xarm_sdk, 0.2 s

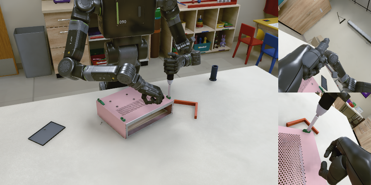R 404 10 122, 0 13 -99, 28 95 12, 3, tips 17 34 106, 18 60 108, 7 43 74, -10 40 66, -22 39 59. L 322 60 308, -30 -95 4, -95 29 -8, 0, tips 65 -95 80, 22 -38 73, 5 -31 65, -11 -30 65, -29 -45 76. Base. Camera 1318 -379 792, -81 28 -52, 32 95 0
right.set_servo_cartesian([404.4, 10.1, 122.0, 173.0, -2.0, 164.1])
right.set_gripper_position(26)
right.move_thumb(17.5, 34.0, 106.0)
right.move_index(18.2, 60.5, 108.0)
right.move_middle(6.6, 43.3, 74.1)
right.move_ring(-10.0, 40.2, 65.9)
right.move_little(-21.6, 39.4, 59.0)
left.set_servo_cartesian([321.9, 59.7, 307.9, -61.7, -84.8, 134.5])
left.set_gripper_position(0)
left.move_thumb(64.5, -95.4, 79.7)
left.move_index(21.8, -37.9, 73.3)
left.move_middle(5.0, -31.1, 65.2)
left.move_ring(-11.2, -30.2, 65.2)
left.move_little(-28.6, -45.4, 76.4)
base.move(0.0, 0.0, 0.0)

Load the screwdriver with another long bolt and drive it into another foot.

right.set_servo_cartesian([404.6, 10.2, 121.8, 173.1, -2.1, 164.1])
right.set_gripper_position(24)
right.move_thumb(17.5, 33.8, 106.0)
right.move_index(18.2, 60.3, 107.3)
right.move_middle(6.6, 43.3, 74.2)
right.move_ring(-10.1, 40.2, 65.2)
right.move_little(-20.7, 39.3, 58.4)
left.set_servo_cartesian([322.3, 60.1, 305.2, -54.5, -84.7, 127.3])
left.move_thumb(64.1, -95.7, 79.6)
left.move_index(22.1, -38.8, 70.3)
left.move_middle(4.9, -34.4, 60.8)
left.move_ring(-11.5, -31.7, 62.1)
left.move_little(-28.8, -46.1, 75.1)
